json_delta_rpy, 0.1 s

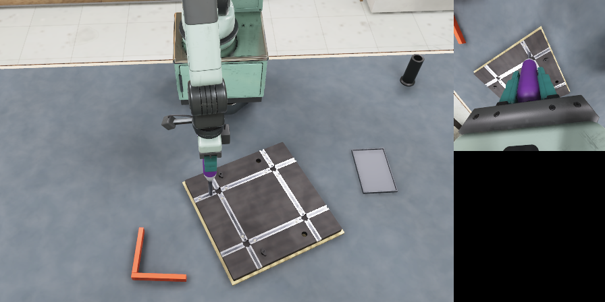R 388 -40 184, 0 -1 -100, -100 -4 0, 34. Camera 1001 -31 1071, -58 3 -81, 5 100 0

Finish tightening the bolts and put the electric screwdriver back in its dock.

{"arm": {"grip": 0.26}}
